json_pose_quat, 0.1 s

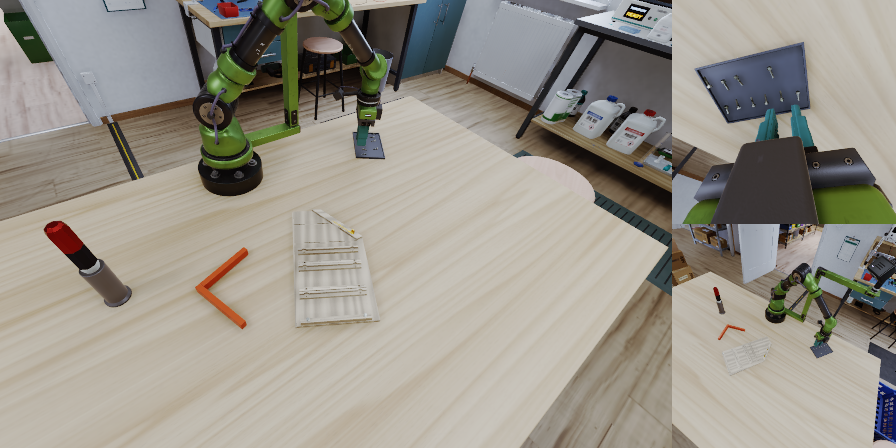R 87 401 46, -1 -1 -100, 82 -58 0, 22. Camera 703 -203 584, -50 44 -74, 59 80 8
{"arm": {"position": [0.087, 0.401, 0.046], "rotation": [0.002, 0.889, 0.459, -0.005], "gripper": 0.022}}

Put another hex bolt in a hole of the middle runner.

{"arm": {"position": [0.082, 0.403, 0.038], "rotation": [-0.001, 0.893, 0.450, -0.001]}}
